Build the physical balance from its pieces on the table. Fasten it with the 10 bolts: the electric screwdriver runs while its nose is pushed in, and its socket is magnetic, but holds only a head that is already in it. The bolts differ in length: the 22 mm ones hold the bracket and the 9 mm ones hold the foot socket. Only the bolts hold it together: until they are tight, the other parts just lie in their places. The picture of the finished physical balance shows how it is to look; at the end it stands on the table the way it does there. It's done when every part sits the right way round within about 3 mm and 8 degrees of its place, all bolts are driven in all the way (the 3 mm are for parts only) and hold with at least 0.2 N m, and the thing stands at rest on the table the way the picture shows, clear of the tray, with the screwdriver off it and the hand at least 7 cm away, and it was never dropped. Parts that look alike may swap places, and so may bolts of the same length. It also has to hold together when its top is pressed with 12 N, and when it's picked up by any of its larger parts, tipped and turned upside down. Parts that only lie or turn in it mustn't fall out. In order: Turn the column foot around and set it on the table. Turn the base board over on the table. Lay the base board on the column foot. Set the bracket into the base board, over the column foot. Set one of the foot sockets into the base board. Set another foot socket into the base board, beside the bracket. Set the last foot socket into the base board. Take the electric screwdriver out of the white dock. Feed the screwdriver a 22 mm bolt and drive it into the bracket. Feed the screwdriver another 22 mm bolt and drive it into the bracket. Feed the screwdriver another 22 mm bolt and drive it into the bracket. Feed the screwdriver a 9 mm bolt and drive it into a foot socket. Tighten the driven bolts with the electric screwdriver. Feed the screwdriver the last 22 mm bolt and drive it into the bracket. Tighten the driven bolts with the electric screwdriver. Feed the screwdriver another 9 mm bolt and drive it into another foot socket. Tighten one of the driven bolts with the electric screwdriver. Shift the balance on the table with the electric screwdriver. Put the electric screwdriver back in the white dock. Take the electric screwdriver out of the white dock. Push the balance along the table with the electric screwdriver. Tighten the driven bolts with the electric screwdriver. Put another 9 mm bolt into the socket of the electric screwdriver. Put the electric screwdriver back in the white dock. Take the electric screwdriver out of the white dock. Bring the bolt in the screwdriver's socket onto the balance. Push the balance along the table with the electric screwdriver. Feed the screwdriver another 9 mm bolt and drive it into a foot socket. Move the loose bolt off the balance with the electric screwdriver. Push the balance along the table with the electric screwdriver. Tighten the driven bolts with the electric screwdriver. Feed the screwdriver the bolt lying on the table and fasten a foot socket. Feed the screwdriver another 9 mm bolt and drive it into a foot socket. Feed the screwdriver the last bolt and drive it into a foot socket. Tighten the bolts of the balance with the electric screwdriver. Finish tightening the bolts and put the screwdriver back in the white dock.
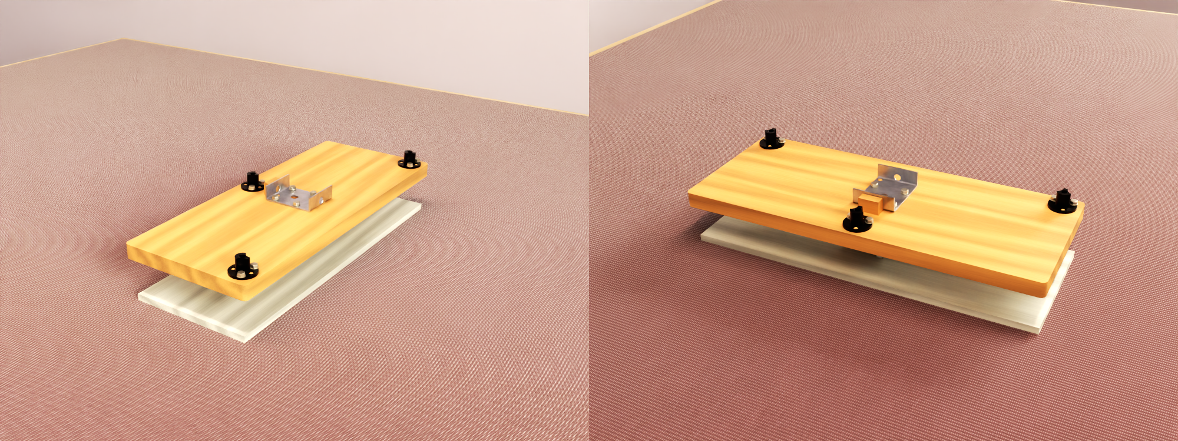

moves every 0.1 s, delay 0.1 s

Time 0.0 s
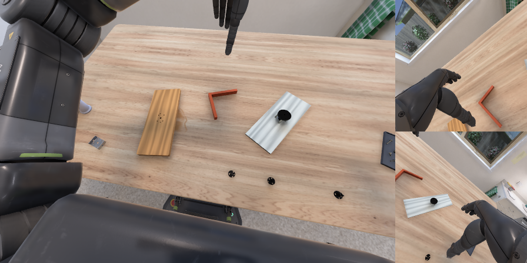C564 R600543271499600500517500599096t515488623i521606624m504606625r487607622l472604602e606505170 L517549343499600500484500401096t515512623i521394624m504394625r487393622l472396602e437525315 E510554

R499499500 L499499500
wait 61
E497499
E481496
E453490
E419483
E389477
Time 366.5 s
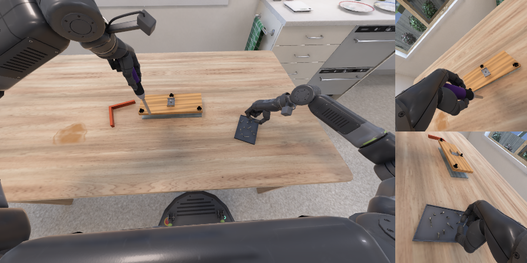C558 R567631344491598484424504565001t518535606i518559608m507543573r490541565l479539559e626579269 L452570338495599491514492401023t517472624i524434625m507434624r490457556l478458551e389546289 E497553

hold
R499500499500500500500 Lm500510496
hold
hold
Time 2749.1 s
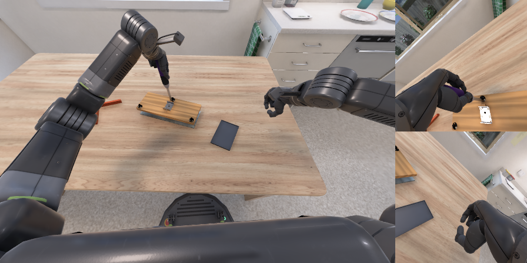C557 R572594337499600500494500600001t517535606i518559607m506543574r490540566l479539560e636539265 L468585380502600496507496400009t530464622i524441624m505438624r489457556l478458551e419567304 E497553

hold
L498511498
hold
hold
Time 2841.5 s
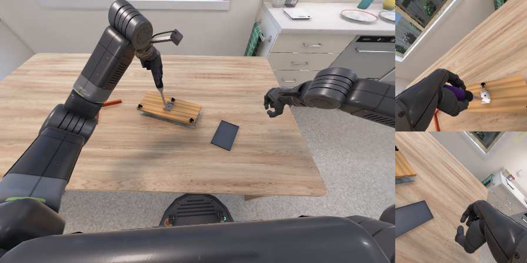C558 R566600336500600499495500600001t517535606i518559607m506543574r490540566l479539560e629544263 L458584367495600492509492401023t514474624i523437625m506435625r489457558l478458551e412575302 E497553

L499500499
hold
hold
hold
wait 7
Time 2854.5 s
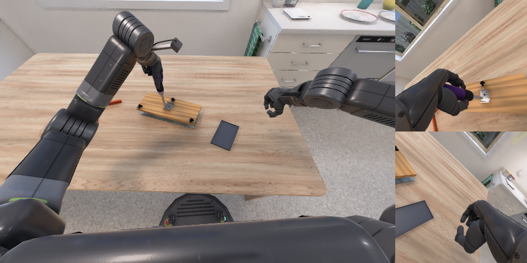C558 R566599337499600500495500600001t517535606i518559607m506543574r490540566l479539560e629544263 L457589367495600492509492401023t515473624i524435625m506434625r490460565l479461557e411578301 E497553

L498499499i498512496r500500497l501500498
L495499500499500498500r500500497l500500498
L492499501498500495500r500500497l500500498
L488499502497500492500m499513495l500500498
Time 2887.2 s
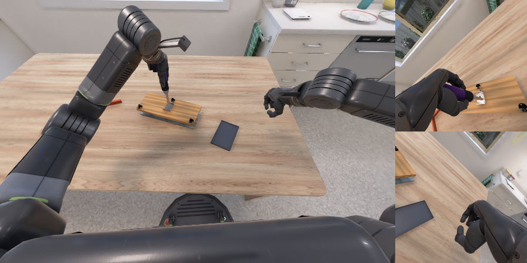C558 R566600336499600500495500600001t517535606i518559607m506543574r490540566l479539560e629544263 L464585364494600494504495400022t514474624i523437625m506436625r490457556l478458551e413576302 E497553

L499505498
L498504499
L499503499
hold
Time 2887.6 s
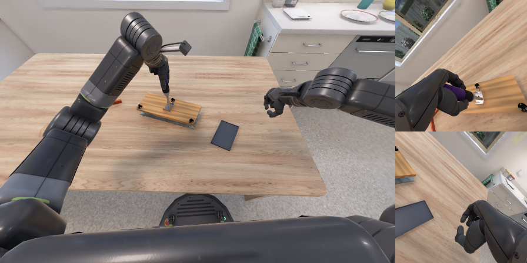C558 R566600336499600499495500600001t517535606i518559607m506543574r490540566l479539560e629544263 L464588364494600494504495400022t514474624i523437625m506436625r490457556l478458551e413577302 E497553

hold
L499499499
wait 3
L499500499t501472490i498513495m500512495
L499505499t502469489i498514495m499514494
L500509499t502469488
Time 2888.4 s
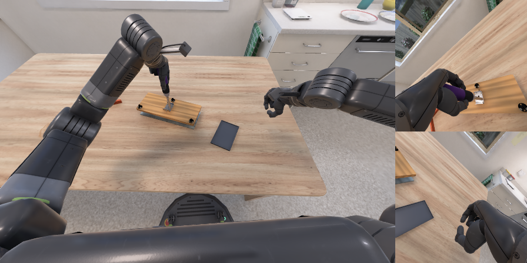C557 R572595337499600500494500600001t517535606i518559607m506543574r490540566l479539560e636539264 L471583365494600495504495400022t514474624i523437624m506436625r490457556l478458551e419573302 E497553

L500511498t502468488i498514495
L499511498
L499510499
hold
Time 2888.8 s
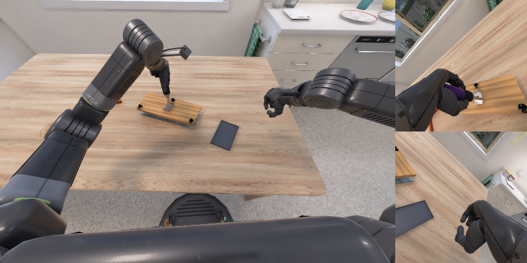C557 R572595338499600500494500600001t517535606i518559607m506543574r490540566l479539560e636539265 L471585365494600495505496400022t515474624i523437625m505436625r490457556l478458551e419574301 E497553

Lt499469488i498515494
Lt494470488
hold
L499506498t496471489i499514495m501512495
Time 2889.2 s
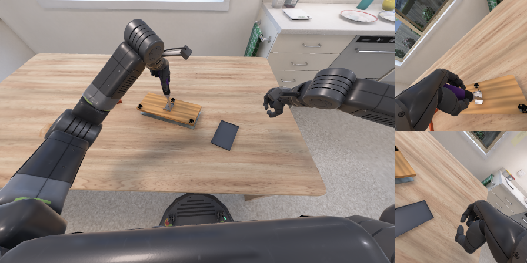C557 R572595338499600500494500600001t517535606i518559607m506543574r490540566l479539560e636539265 L471585365493600495505496400021t517473624i523437624m505437625r490457556l478458551e419574302 E497553

L498503498t496473491i499513496m501511496
L498500498t496474491i499512496
L498498499m501511496
L499499499t496475492
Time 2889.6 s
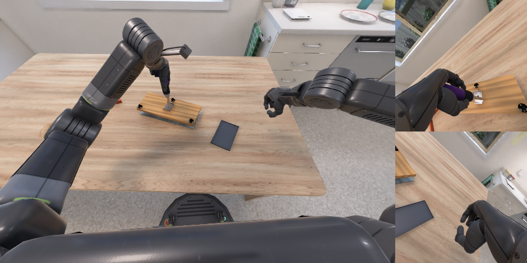C557 R572595338499600499494500600001t517535606i518559607m506543574r490540566l479539560e636539265 L471584365494600495505495400022t516474624i524437624m506436625r490457556l478458551e419573301 E497553

L499500498t496476492i498511497
Lm500510496
hold
Li497510496
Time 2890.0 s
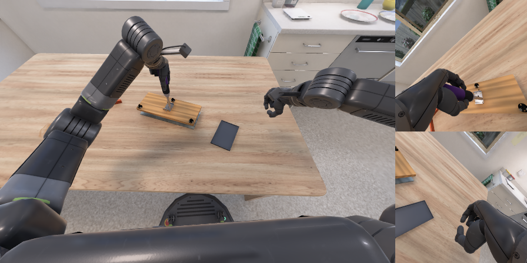C557 R572595337499600500494500600001t517535606i518559607m506543574r490540566l479539560e636539264 L471584364494600495505495400022t515474624i525437625m506436625r490457556l478458551e419573301 E497553

hold
hold
Lt497477492
hold
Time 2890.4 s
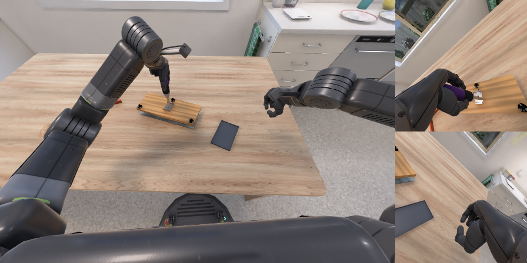C557 R572595337499600500494500600001t517535606i518559607m506543574r490540566l479539560e636539264 L471584364494600495505495400022t515474624i524437624m506436625r490457556l478458551e419573301 E497553

hold
hold
Lt496477493
hold
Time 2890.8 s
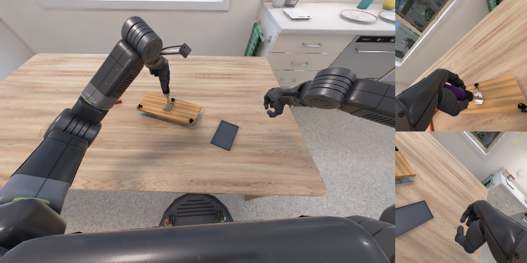C557 R572595337499600500494500600001t517535606i518559607m506543574r490540566l479539560e636539264 L471584364494600495504495400022t515474624i524437624m506436625r490457556l478458551e419573301 E497553

hold
hold
hold
hold
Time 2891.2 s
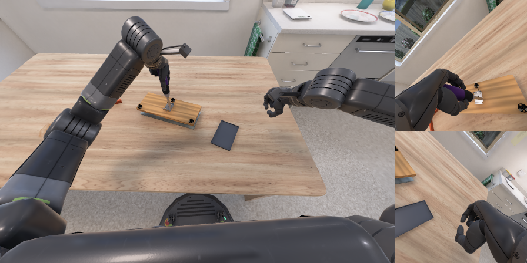C557 R572595337499600500494500600001t517535606i518559607m506543574r490540566l479539560e636539264 L471584364494600495504495400022t514474624i523437624m506436625r490457556l478458551e419573301 E497553

hold
L498501499
L496501500499500499500
L492500501498500496500
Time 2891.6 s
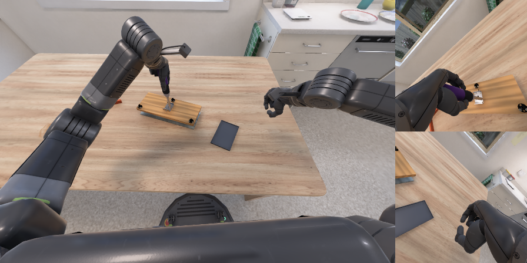C557 R572595337499600500494500600001t517535606i518559607m506543574r490540566l479539560e636539264 L471584365494600495504495400022t514474624i523437624m506436625r490457556l478458551e419573301 E497553

L488500503497500493500
L485500504497500491500e488501494
L484501504496500491500
L483501503496500490500
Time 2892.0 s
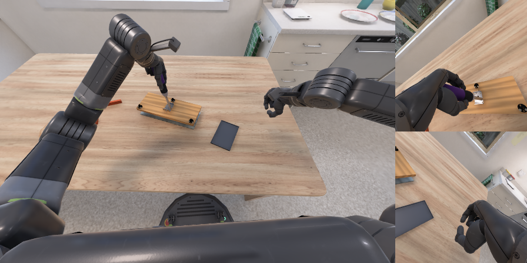C557 R572595337499600500494500600001t517535606i518559607m506543574r490540566l479539560e636539264 L466584366506599491504490401022t514474624i523437624m506436625r490457556l478458551e415574299 E497553

L483502503496500490500
L484503504497500490500
L485503504497500491500
L485504503496500491500t498476492
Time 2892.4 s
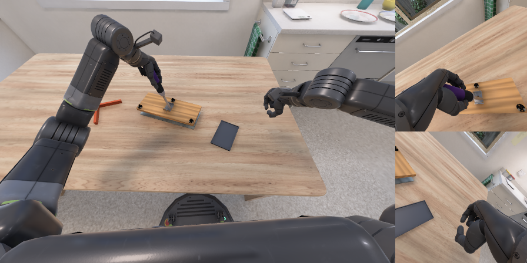C557 R572595337499600500494500600001t517535606i518559607m506543574r490540566l479539560e636539264 L462585368519597487502486401022t514474624i523437624m506436625r490457556l478458551e412576297 E497553

L486504503496500491500
L487504503497500492500
L490501502498500494500
L494496501
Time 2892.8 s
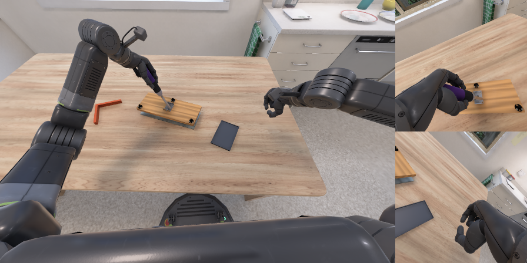C557 R572595337500600499494501600001t517535606i518559607m506543574r490540566l479539560e637539264 L457586369532593482500481402023t514474624i523437624m506436625r490457556l478458551e409578294 E497553

L496489500
L497483500
L498482500
L499483500
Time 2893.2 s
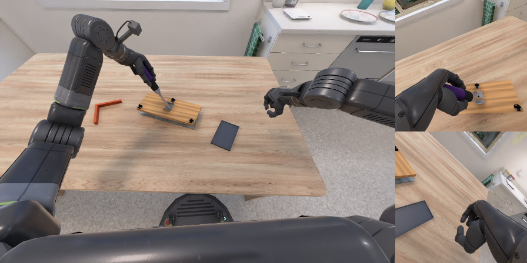C558 R566600336500600499495500600001t517535606i518559607m506543574r490540566l479539560e630544263 L449588370532593481499481402023t513474624i523437624m506435625r490457556l478458551e403581295 E497553

L499489499
Lt500476492
hold
hold
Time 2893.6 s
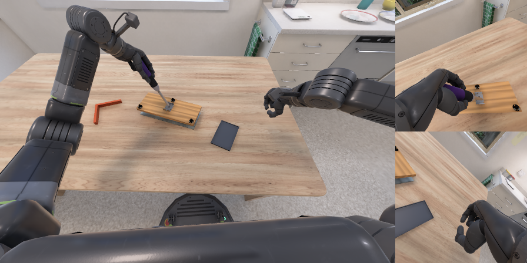C558 R566600337499600500495500600001t517535606i518559607m506543574r490540566l479539560e630544263 L449585370532593481499481402023t513474624i523437624m506435625r490457556l478458551e403579296 E497553

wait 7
Lt501476492
hold
hold
hold
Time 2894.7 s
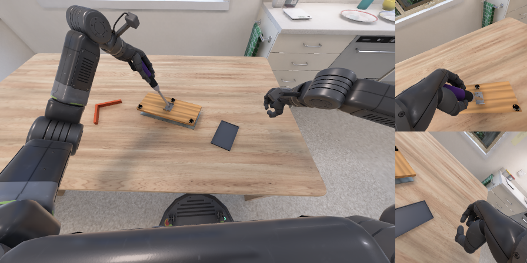C558 R566600337500600499495500600001t517535606i518559607m506543574r490540566l479539560e630544263 L449585370532593481499481402023t513474624i523437624m506435625r490457556l478458551e403579296 E497553

hold
hold
hold
hold
hold
hold
Lt501476492
hold
Lm500511496
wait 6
Lt502476492
hold
hold
Lt501476492i498510497
